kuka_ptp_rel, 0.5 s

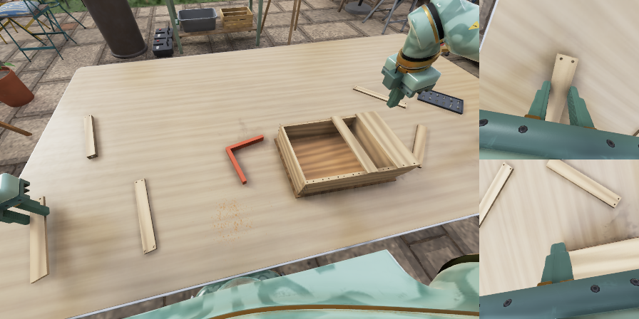R joints 113 73 -98 93 -147 119 71, 510 -532 128, -1 -35 -94, -100 4 0, 0. L joints 41 87 -37 117 -128 99 21, 412 437 43, 0 0 -100, 36 -93 0, 27. Torso joints 199. Base. Head -12 57. Camera 199 -14 457, 53 -11 -84, -21 -98 0

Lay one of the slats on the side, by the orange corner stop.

L: PTP_REL {A1 3.36, A2 1.68, A3 2.85, A4 1.14, A5 1.17, A6 6.57, A7 -3.17}
L: GRIP(0.5)
